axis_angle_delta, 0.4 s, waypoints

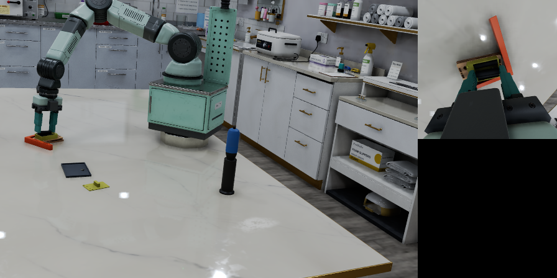R 344 -416 52, 8 -5 -100, 93 -35 9, 48. Camera 1778 731 598, -90 -32 -29, -36 93 10

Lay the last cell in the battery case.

position: 0.0 -0.1 -0.4; rotation: 0.38 0.93 0.00 4.3; gripper: 4.5
